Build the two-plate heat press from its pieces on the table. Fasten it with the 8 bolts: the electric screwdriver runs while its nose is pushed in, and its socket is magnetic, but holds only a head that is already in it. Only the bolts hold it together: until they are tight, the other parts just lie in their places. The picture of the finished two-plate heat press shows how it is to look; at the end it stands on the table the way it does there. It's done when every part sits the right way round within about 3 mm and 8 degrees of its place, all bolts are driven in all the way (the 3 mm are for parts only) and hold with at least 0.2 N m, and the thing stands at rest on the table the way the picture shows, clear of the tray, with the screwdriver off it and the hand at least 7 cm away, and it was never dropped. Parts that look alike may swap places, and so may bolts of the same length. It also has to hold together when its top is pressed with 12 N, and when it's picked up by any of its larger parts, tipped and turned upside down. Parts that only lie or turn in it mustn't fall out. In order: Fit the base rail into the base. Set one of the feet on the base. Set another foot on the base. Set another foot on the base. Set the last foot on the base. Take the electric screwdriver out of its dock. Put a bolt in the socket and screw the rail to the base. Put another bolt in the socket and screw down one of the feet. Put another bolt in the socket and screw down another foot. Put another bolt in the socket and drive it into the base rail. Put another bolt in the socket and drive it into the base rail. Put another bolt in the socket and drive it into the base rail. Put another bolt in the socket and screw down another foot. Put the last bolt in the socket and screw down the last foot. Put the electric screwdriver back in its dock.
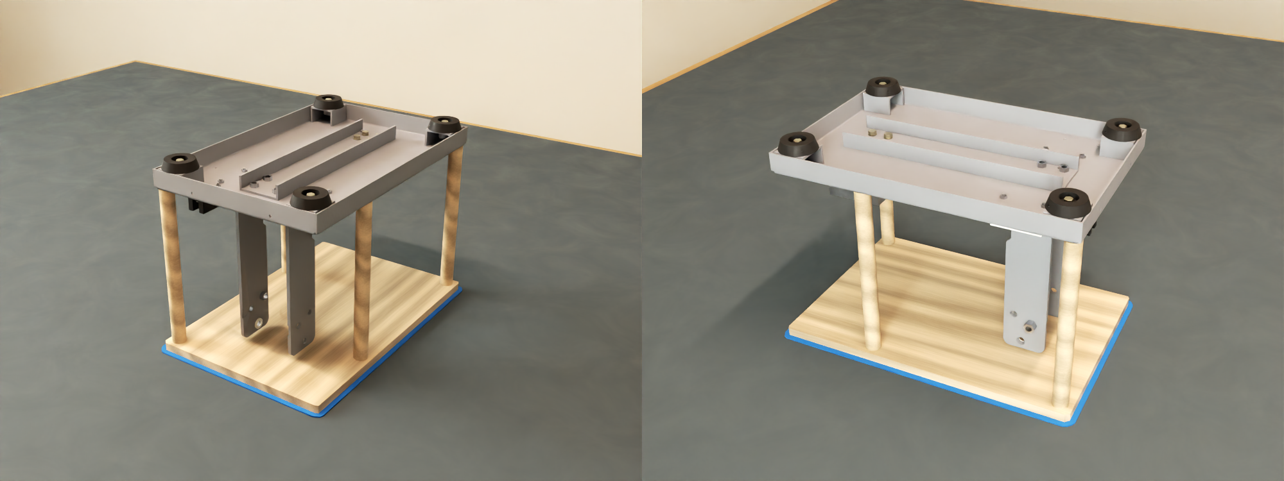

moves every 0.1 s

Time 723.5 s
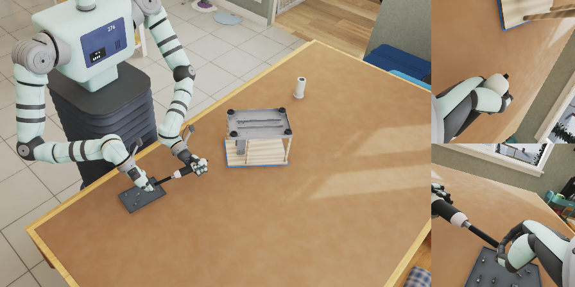C546 R444770460540589522543502410000t515534590i516544591m505538553e341738478 L488759467550473418468406511000t530448587i516472564m505473562e467731574

R499499503484503493500
R499499502485503494500
R499499502485503494500
R499499503484503493500
R500499503484503493500
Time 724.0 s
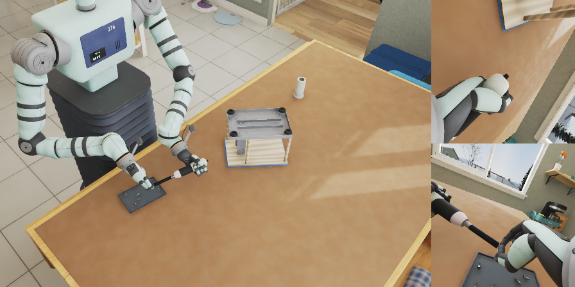C546 R444770460552585494537471412000t516535590i516544591m505538553e338743488 L488759467550473418468406511000t530448587i516472564m505474562e466731574

R500500502485503494500t501505497e499505515
R500500502485503494500
R500499502485503495500
R500498502491504501500
R501497502499504507500
